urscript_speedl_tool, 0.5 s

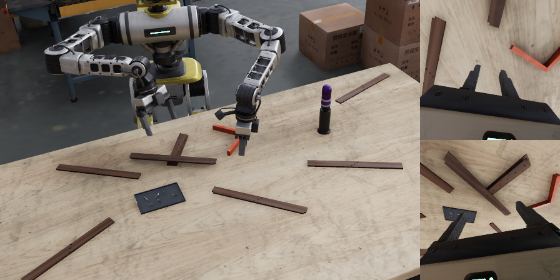R -233 993 1470, 24 95 -19, 64 0 77, 110. L 38 1063 1405, -10 100 1, 18 0 98, 43. Base. Camera 1139, -4 59 81, 100 7 0

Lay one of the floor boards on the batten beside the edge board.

speedl(in_tool([0.000, 0.000, 0.000, 0.00, 0.00, 0.00]), a=5) # right
rq_move(0) # right
speedl(in_tool([-0.233, 0.027, -0.020, -0.01, -0.40, -0.06]), a=5) # left
rq_move(147) # left
set_base([0.000, 0.000, 0.000])
